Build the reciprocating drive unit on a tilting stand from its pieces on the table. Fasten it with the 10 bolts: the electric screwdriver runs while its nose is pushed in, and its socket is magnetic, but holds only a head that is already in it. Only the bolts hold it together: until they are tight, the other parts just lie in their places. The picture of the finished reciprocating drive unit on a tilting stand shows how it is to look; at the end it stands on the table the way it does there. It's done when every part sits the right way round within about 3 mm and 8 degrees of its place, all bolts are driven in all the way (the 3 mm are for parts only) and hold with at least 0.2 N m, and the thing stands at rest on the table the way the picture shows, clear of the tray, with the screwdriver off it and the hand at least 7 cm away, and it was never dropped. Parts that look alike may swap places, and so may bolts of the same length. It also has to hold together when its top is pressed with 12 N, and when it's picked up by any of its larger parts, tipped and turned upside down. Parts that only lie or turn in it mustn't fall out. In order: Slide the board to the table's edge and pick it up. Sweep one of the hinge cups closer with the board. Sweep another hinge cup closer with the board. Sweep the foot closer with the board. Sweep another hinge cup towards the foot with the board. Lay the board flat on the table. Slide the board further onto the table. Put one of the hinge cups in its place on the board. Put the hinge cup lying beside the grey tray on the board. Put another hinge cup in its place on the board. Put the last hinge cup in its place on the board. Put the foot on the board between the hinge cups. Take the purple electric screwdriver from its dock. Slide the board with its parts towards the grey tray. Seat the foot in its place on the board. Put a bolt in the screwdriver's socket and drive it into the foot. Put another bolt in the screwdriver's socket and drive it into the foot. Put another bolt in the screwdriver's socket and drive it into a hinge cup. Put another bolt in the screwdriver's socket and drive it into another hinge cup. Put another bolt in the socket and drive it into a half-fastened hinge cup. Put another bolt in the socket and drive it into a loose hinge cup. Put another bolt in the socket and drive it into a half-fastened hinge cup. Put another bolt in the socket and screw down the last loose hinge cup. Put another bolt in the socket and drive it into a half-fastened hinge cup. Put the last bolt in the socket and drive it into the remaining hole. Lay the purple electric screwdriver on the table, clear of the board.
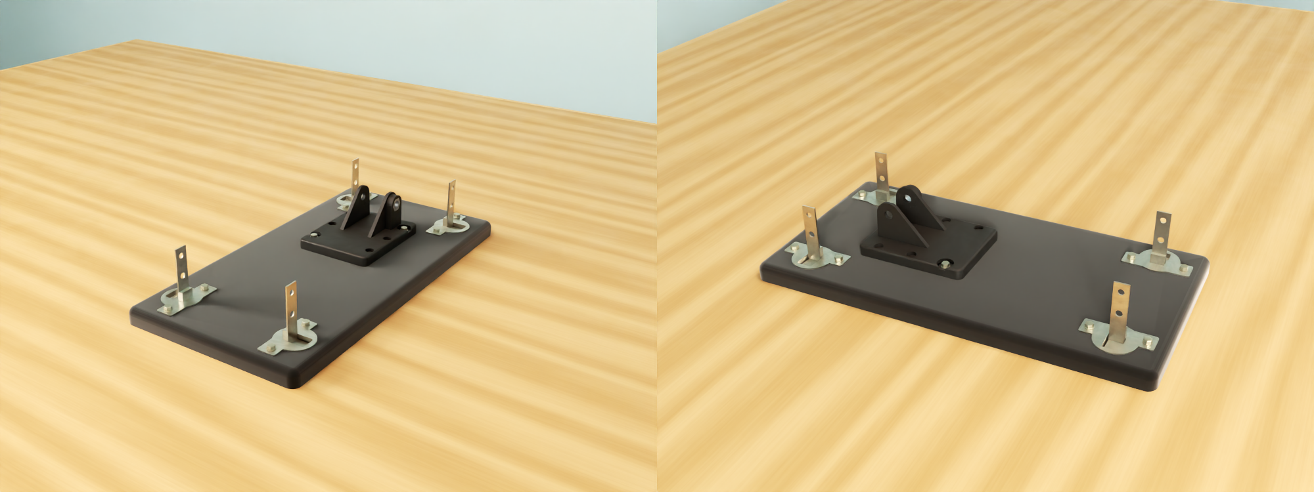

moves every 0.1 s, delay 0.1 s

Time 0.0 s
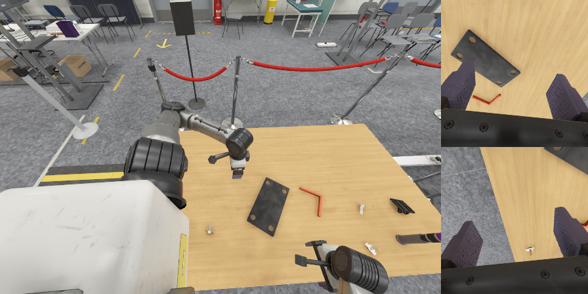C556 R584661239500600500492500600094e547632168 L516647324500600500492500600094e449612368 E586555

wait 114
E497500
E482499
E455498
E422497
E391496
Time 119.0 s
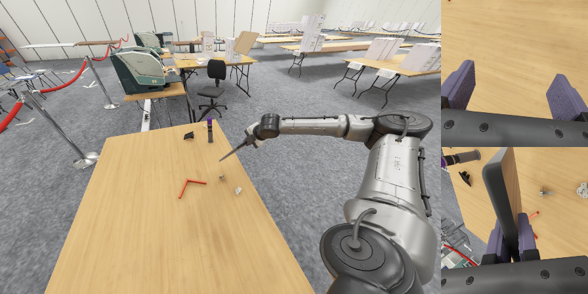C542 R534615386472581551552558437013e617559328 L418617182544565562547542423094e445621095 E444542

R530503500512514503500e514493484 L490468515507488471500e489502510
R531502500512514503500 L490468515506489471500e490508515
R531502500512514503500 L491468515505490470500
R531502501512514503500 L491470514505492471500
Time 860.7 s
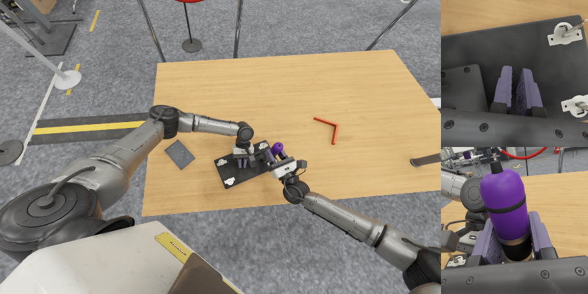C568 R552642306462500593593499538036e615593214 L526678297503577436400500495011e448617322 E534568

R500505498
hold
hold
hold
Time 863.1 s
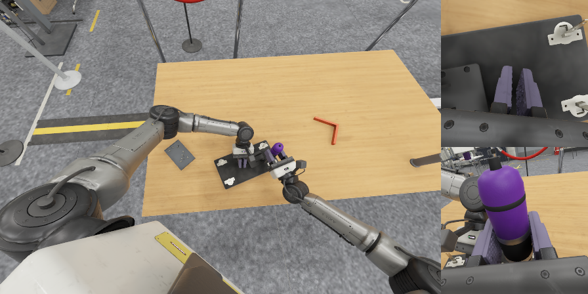C568 R552643306462499593593499538036e614602208 L526678297503577436400500495011e448617322 E534568

hold
hold
hold
hold
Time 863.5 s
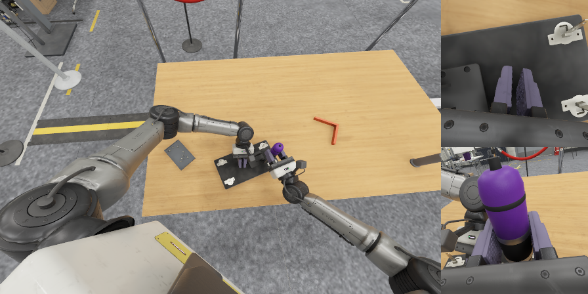C568 R552643306462499593593499538036e614602208 L526678297503577436400500495011e448617322 E534568

hold
hold
hold
hold
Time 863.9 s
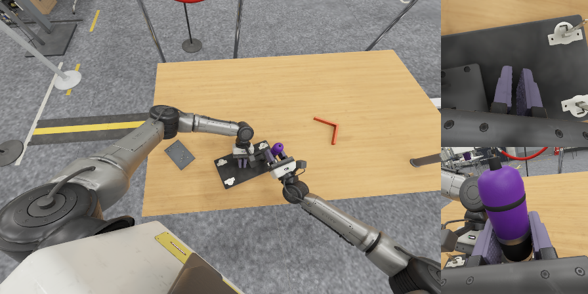C568 R552643306462499593593499538036e614602208 L526678297503577436400500495011e448617322 E534568

hold
hold
hold
hold
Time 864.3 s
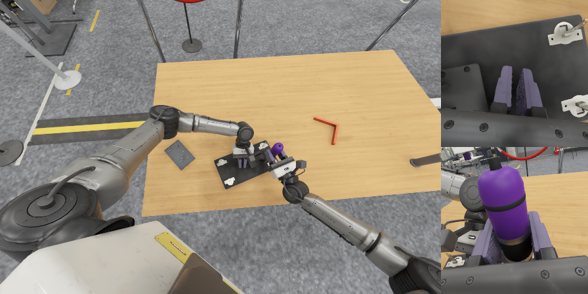C568 R552643306462499593593499538036e614602208 L526678297503577436400500495011e448617322 E534568

hold
hold
hold
hold
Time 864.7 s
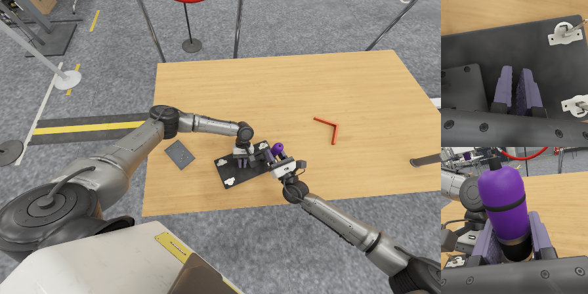C568 R552643306462499593593499538036e614602208 L526678297503577436400500495011e448617322 E534568

hold
hold
hold
hold
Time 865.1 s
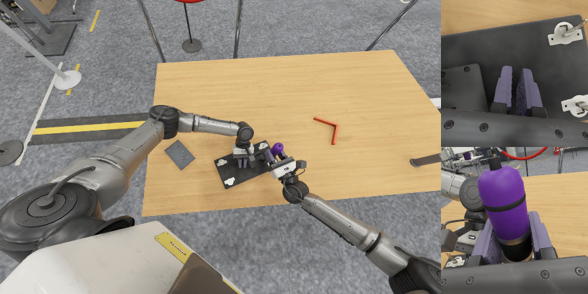C568 R552643306462499593593499538036e614602208 L526678297503577436400500495011e448617322 E534568

hold
hold
R499504497
R499502497
